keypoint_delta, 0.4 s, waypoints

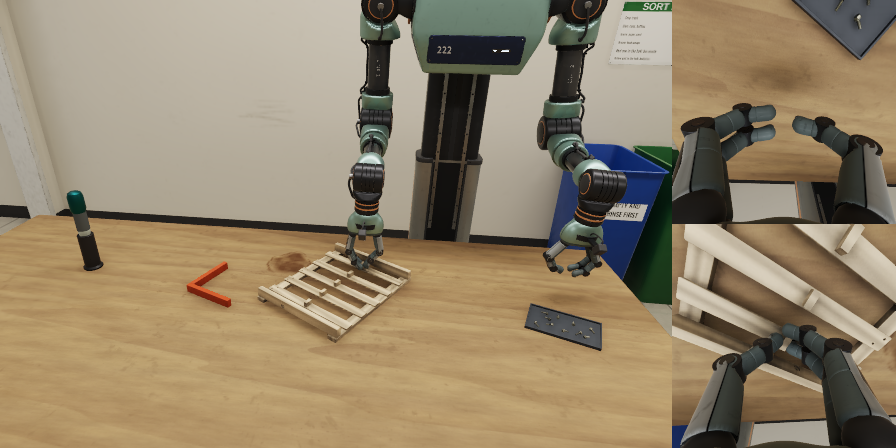R 77 571 971, -2 100 0, -99 -2 12, 0, tips 0 -9 145, 12 6 146, -12 9 147. L 563 548 889, -6 99 9, -100 -6 1, 16, tips 0 17 130, 12 -16 131, -12 -16 130. Base. Camera 605, 0 43 90, 100 -1 0

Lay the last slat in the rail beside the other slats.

R499502500t500502499i500500500m500497499 L498500499499500503508499502t500500500i500500500m500500500 B500501500
